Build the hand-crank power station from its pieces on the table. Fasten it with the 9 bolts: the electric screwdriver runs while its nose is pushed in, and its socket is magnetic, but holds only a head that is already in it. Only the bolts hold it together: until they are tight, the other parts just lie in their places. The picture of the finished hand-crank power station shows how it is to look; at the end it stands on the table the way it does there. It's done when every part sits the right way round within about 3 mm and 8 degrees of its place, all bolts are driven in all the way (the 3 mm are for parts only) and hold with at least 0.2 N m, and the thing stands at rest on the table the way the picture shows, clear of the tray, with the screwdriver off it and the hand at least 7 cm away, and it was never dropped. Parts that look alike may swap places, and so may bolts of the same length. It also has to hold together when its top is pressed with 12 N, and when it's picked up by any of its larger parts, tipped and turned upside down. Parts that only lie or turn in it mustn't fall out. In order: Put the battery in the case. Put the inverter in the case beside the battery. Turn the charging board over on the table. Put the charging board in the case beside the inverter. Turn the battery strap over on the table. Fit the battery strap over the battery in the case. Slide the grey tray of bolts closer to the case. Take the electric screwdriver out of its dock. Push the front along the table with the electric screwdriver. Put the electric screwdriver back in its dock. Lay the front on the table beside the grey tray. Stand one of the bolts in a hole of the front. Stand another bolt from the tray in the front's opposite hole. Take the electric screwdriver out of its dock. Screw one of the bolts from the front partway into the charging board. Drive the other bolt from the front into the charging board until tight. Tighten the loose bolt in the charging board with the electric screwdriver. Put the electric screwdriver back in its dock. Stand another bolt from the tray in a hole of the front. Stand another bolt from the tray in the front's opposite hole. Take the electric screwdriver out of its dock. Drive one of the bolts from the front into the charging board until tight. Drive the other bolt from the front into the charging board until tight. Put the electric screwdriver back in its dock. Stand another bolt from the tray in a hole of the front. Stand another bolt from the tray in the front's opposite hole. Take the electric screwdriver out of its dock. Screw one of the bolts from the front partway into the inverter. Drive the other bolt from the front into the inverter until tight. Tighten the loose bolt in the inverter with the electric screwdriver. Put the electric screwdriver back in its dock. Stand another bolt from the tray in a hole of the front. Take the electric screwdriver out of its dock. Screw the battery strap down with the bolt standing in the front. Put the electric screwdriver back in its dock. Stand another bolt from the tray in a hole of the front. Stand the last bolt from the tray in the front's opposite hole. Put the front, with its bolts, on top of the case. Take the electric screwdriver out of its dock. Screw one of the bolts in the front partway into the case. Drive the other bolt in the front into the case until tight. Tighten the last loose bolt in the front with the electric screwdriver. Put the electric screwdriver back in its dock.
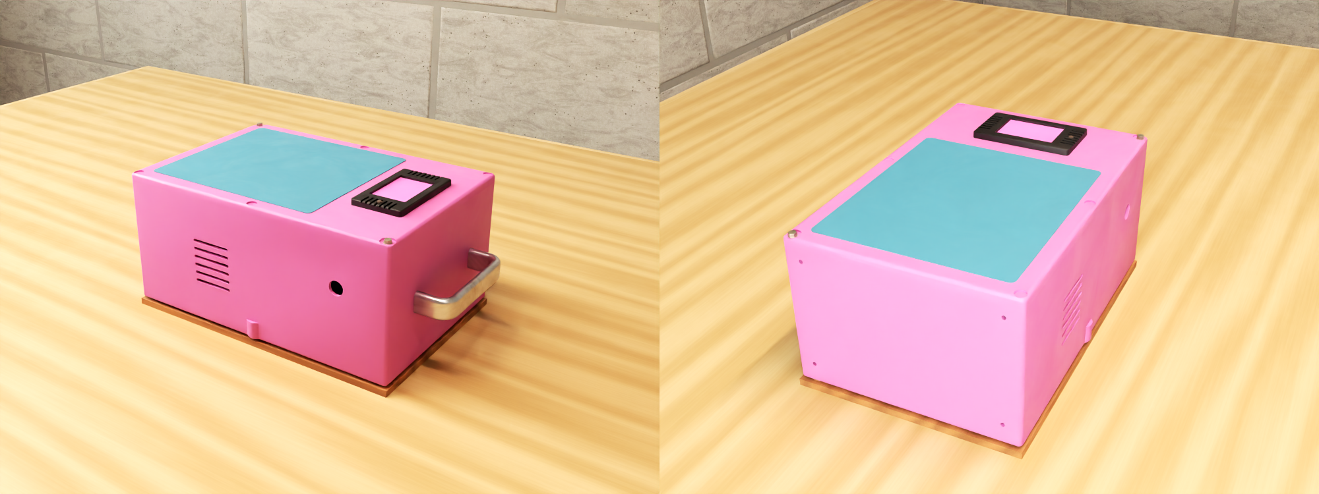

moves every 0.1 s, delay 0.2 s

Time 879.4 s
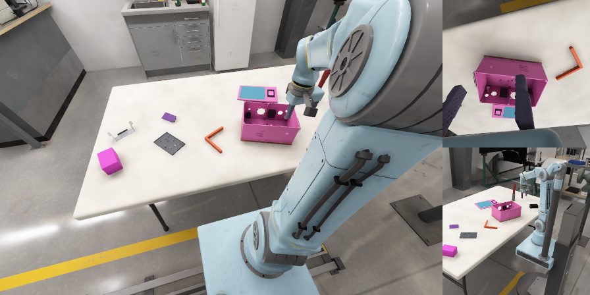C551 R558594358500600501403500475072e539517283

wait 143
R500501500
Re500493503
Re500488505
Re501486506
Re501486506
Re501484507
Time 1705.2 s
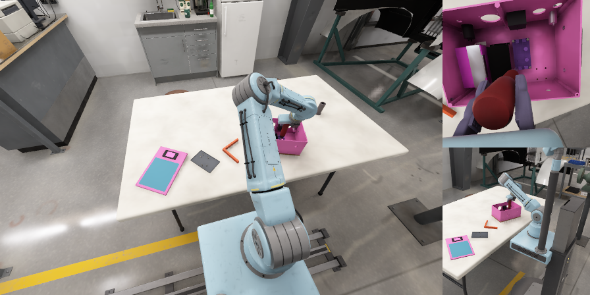C551 R592656414505590544600496497034e523573361

hold
R500504499
hold
hold
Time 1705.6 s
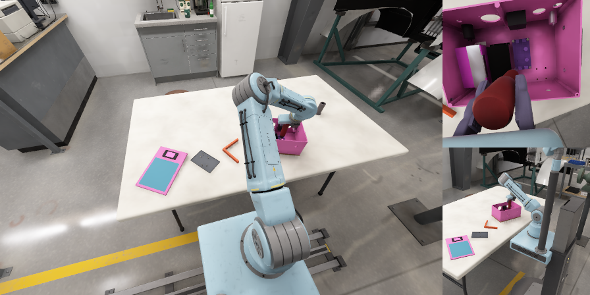C551 R592656414505590544600496497034e523573361

R500504500
hold
hold
R500505499
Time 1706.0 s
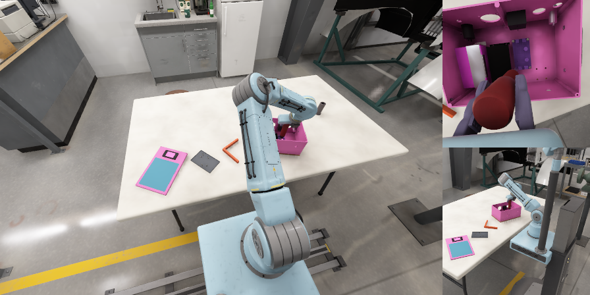C551 R592656414505590544600496497034e523573361

hold
hold
R500504500
hold
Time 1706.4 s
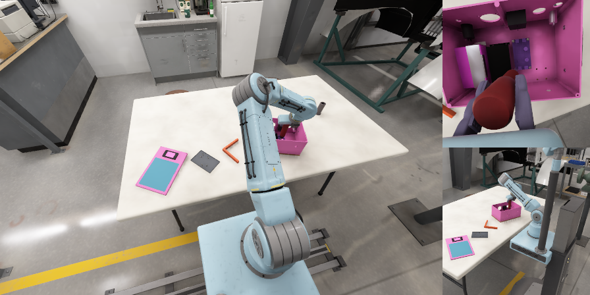C551 R592656414505590544600496497034e524574361

hold
hold
hold
R500504499
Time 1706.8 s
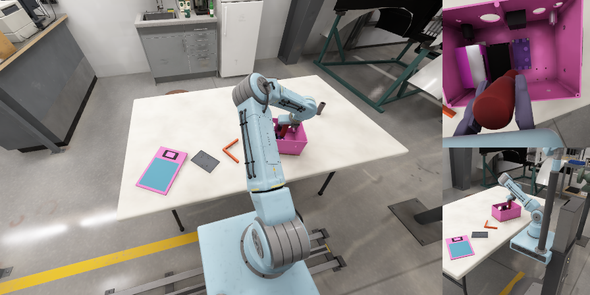C551 R592656414505590544600496497034e524574361

hold
hold
R500504500
hold
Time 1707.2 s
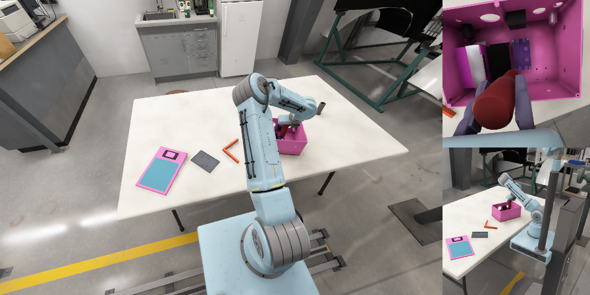C551 R592656414505590544600496497034e524574361

hold
hold
hold
R500504499
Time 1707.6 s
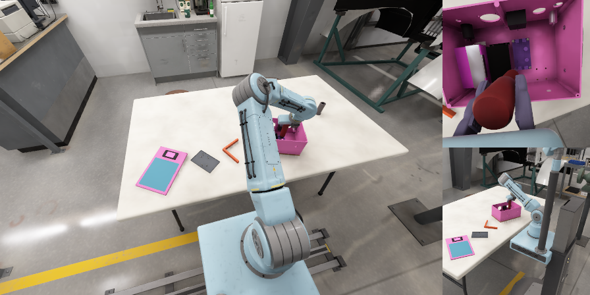C551 R592656414505590544600496498034e524574361

hold
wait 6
R500503500
R499501500
R499499499
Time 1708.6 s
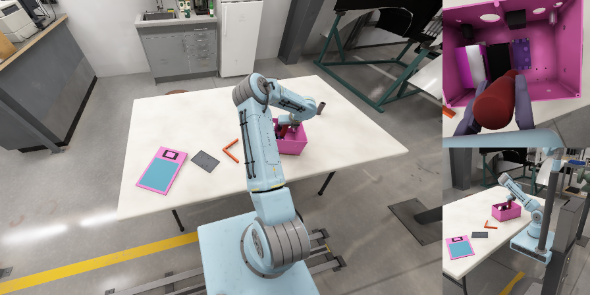C551 R592656414505590544600496497034e523574361

R499498499
R500498499
R500498499
R500497499
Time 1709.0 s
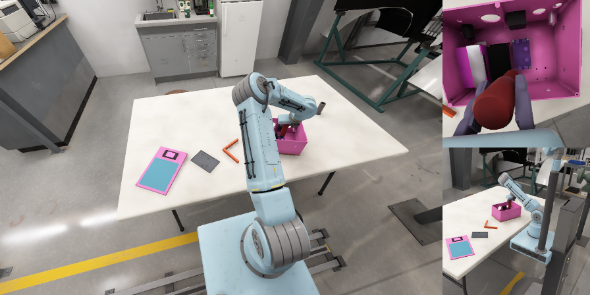C551 R592656414506590544600495497034e523573360

R500496499
R500495499
R500495499
R499496500
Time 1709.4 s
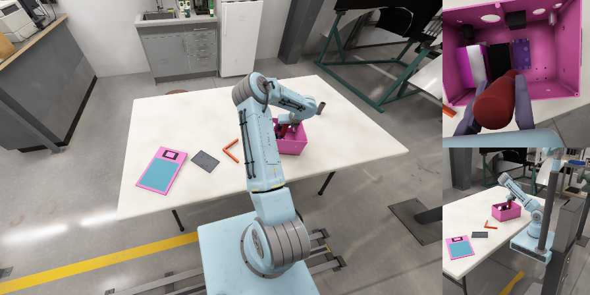C551 R592655413506590543600495497034e523572360

R499495500
R500495499
R500497500
hold
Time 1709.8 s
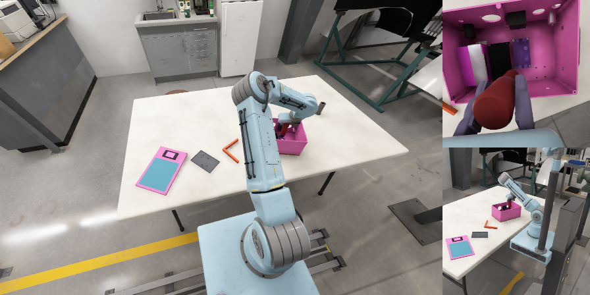C551 R592653413506590543600495497034e523571360

hold
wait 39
R500496500
R500487500
R499477500
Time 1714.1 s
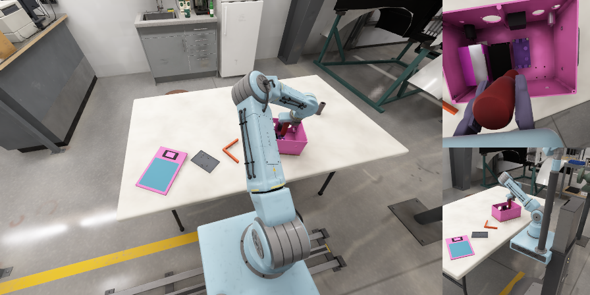C551 R592653413506590543600495497034e523571359

R499473500
R500471500
R501470499
R501470499e498487492
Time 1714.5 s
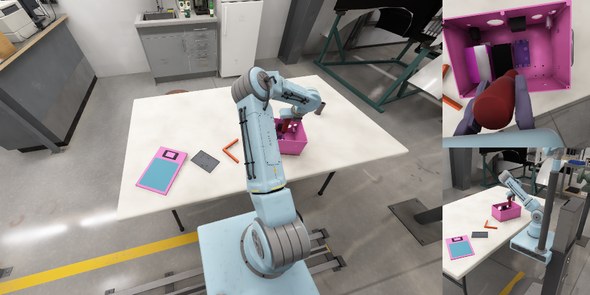C551 R592644414506590543600495497034e522565356

R500470499
R497472501
R494474507500499501500
R488480516498498501500
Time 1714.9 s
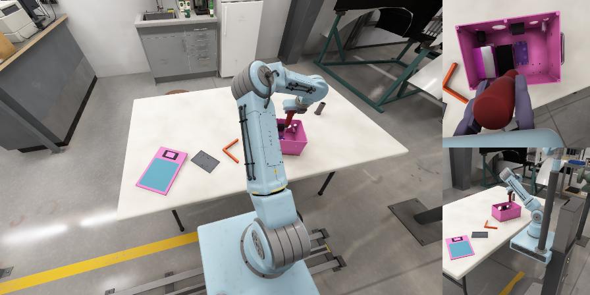C551 R592631413506590543600495497034e521560352

R479489527497496501500
R471495536496494501500
R469498538495494502500
R471498535496495502500
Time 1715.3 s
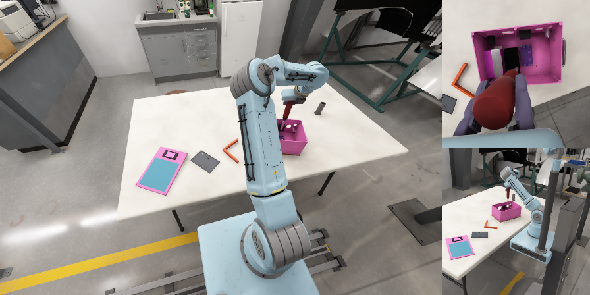C551 R583624424502592539600497503034e520562354

R477498528497496501500
R484499519498497501500
R492500509
R498500502
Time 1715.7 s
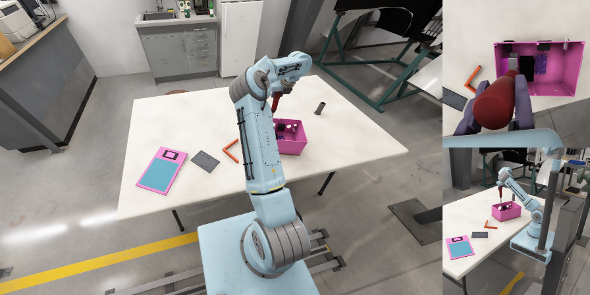C551 R574624436498594534600499509034e521568358

hold
hold
hold
B500498500
B500492500
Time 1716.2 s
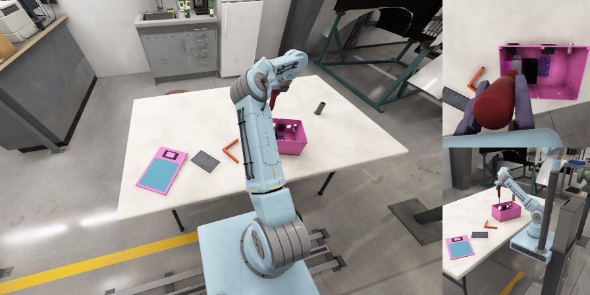C551 R572624437497594534600499509034e521569358

B500484500
B499476500
B499469500
B500462500
